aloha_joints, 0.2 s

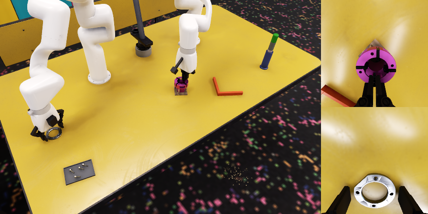R joints -18 18 -34 138 22 28 88, 304 -674 779, 0 0 -100, -37 93 0, 82. L joints 36 12 8 126 -3 42 -32, 403 1 854, 0 1 -100, -98 -21 0, 4. Camera 1148 -681 1674, -56 40 -73, 57 82 1
[0.631, 0.211, 0.138, 2.198, -0.052, 0.731, -0.553, 0.05, -0.317, 0.316, -0.600, 2.414, 0.380, 0.495, 1.530, 0.93]

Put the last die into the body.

[0.631, 0.223, 0.137, 2.201, -0.054, 0.716, -0.550, 0.00, -0.317, 0.316, -0.600, 2.415, 0.380, 0.495, 1.530, 0.93]
